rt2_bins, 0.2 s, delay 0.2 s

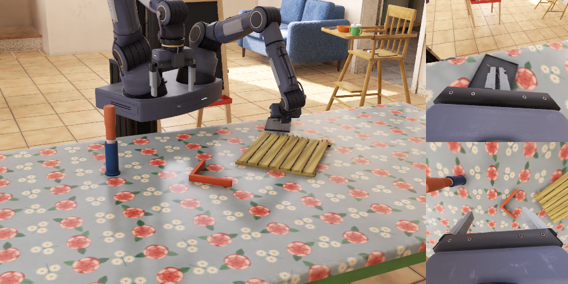R 433 -372 1022, 0 0 -100, 34 94 0, 110. L 419 241 785, -59 57 -57, 69 72 0, 6. Base. Camera 1514 -1470 1446, -60 72 -36, 76 65 2

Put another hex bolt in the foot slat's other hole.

0 128 128 128 128 128 128 0 128 128 128 128 128 128 255 128 128 128
